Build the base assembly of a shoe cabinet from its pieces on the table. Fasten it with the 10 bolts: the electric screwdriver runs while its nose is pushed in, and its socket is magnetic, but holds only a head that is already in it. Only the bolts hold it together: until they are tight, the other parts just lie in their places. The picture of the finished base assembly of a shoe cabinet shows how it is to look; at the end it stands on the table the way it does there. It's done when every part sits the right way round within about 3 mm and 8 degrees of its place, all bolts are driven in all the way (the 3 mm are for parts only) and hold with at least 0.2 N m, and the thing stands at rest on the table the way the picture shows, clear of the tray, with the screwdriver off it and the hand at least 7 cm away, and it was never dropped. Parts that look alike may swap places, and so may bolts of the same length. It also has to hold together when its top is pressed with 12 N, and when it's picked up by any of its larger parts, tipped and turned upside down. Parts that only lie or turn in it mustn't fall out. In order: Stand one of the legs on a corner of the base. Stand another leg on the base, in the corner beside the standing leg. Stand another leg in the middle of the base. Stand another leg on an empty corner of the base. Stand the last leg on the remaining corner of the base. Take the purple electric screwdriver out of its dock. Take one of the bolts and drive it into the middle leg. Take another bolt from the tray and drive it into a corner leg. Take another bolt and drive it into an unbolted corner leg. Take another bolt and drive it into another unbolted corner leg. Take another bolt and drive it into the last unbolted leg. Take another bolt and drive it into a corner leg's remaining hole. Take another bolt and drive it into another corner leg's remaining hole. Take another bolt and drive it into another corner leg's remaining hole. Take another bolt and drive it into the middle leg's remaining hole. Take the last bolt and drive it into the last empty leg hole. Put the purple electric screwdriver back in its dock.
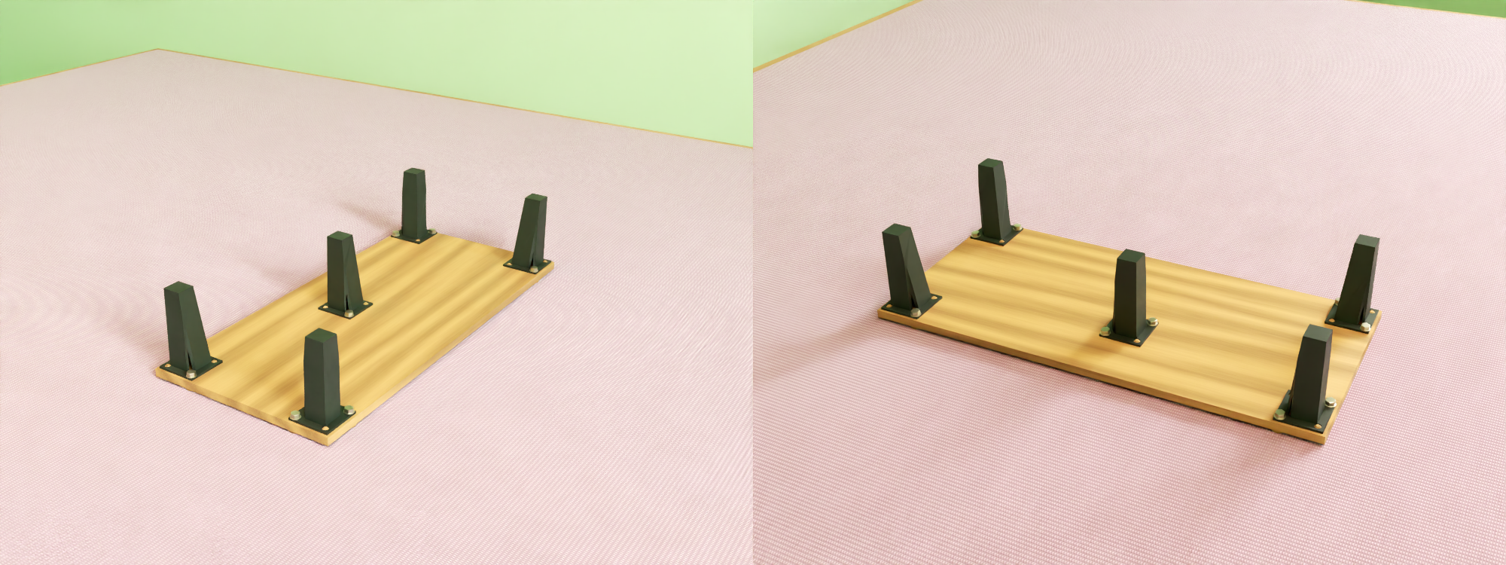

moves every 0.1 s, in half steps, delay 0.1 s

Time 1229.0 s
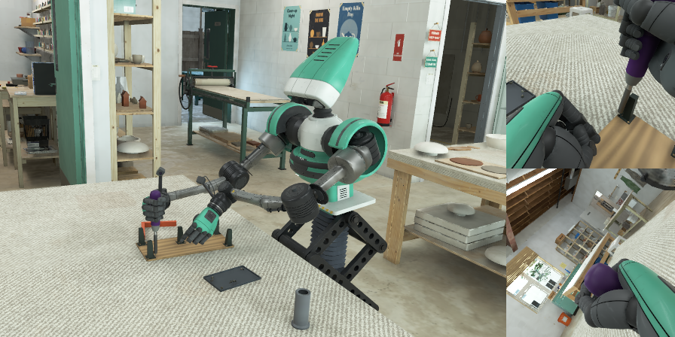C514 R442617587569488429428492431000t535562603i520535571m505536568r491532563l478531560e489619693 L451653610435576501502500600000t521456581i517453624m506457574r490460566l478461560e542605576

hold
Rm501509489
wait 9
Rr499512492
hold
hold
hold
hold
hold
hold
hold
hold
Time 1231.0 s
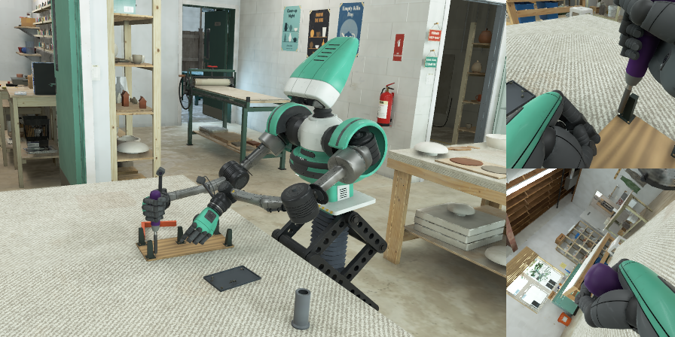C514 R442617587569488429428492431000t535562603i520535571m505536568r491533563l478531560e489619693 L451653610435576501502500600000t521456581i517453624m506457574r490460566l478461560e542605576

hold
R500500500
R498504500
R498506500
R498506500r499511491
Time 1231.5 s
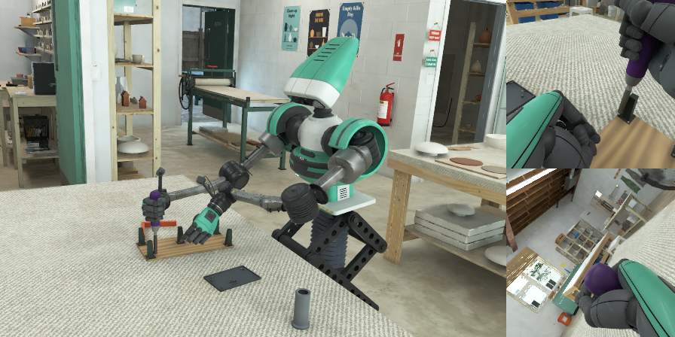C514 R441618587569488429428492431000t535562603i520535571m505536568r491533563l478531560e489619693 L451653610435576501502500600000t521456581i517453624m506457574r490460566l478461560e542605576

hold
hold
R502498502
R504500502
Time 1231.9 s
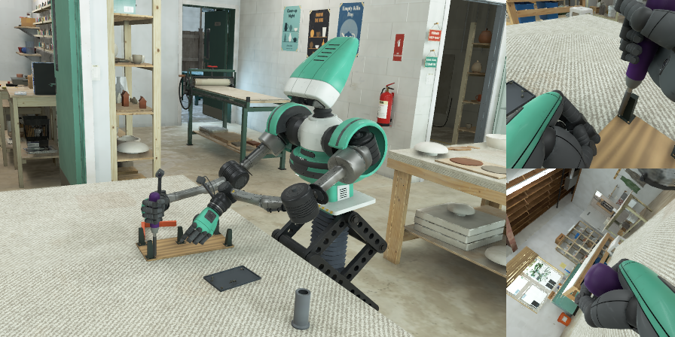C514 R441618587569488429428492431000t535562603i520535571m505536568r491532563l478531560e489619692 L451653610435576501502500600000t521456581i517453624m506457574r490460566l478461560e542605576

R502500502
hold
R498498500
R498498496
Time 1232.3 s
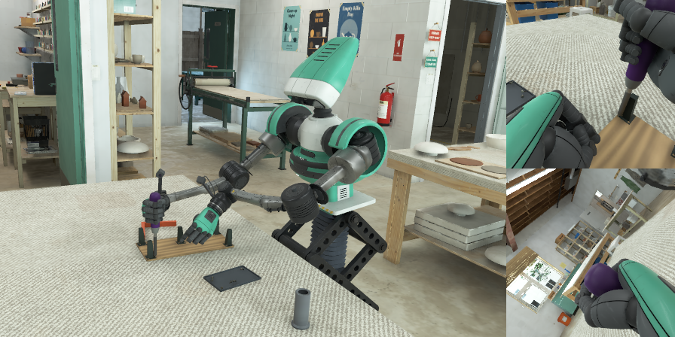C514 R442619587569488429428492431000t535562603i520535571m505536568r491532563l478531560e489619693 L451653610435576501502500600000t521456581i517453624m506457574r490460566l478461560e542605576

R500498496r499512492
R504498498
hold
R504498502
